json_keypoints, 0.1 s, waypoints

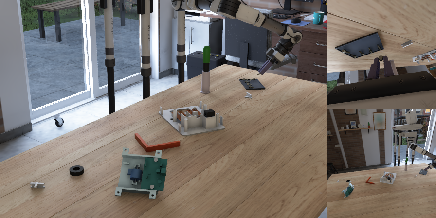R 686 41 89, -45 -45 -77, 64 -77 7, 13. Base. Camera 1671 -1985 779, -57 73 -37, 79 62 0
{"arm": {"points": [740.9, 94.8, 181.4, 675.9, 53.7, 87.7, 697.1, 28.1, 90.2]}, "base": [0.0, 0.0, 0.000]}

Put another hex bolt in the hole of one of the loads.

{"arm": {"points": [744.7, 67.1, 223.4, 688.9, 21.2, 127.0, 700.9, 5.4, 129.7]}, "base": [0.1, -0.2, 0.000]}
